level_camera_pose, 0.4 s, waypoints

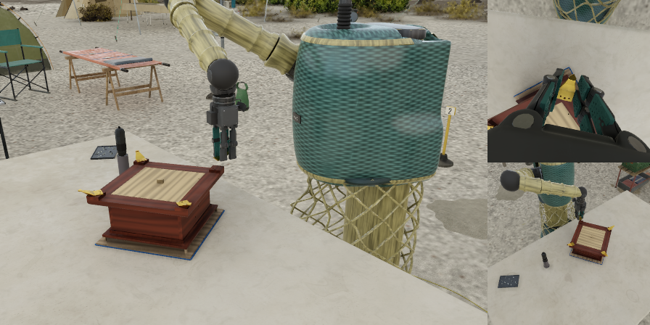R -62 468 1253, -1 100 1, 49 1 -87, 28. Base. Camera 661, 0 37 93, 100 1 0
R485617563499600501549501413028 B500500500

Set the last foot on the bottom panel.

R485618563499600500548500412020
